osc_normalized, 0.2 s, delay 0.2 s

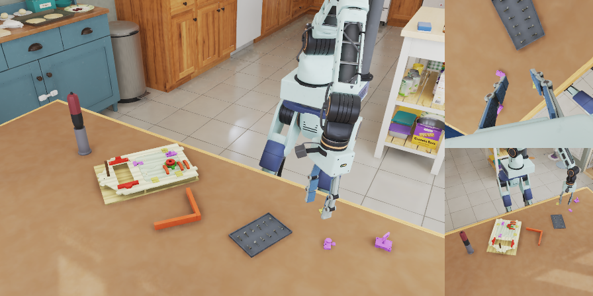R 542 226 93, 5 -4 -100, -55 -84 1, 60. Base. Camera 1342 433 773, -71 -45 -54, -54 84 0

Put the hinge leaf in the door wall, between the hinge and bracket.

[-0.085, -0.028, -0.003, 0.021, 0.030, 0.001, 0.13, 0.000, 0.000, 0.000]
